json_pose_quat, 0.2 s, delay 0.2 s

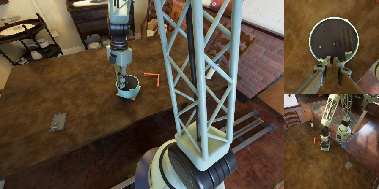R 577 96 116, -13 14 -98, -89 -44 5, 10. Base. Camera 48 180 670, 56 -25 -79, -41 -91 0
{"arm": {"position": [0.577, 0.096, 0.116], "rotation": [0.027, -0.845, 0.527, 0.092], "gripper": 0.010}, "base": [0.000, 0.000, 0.000]}

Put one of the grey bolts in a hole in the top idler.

{"arm": {"position": [0.576, 0.097, 0.114], "rotation": [0.028, -0.845, 0.527, 0.090], "gripper": 0.001}}
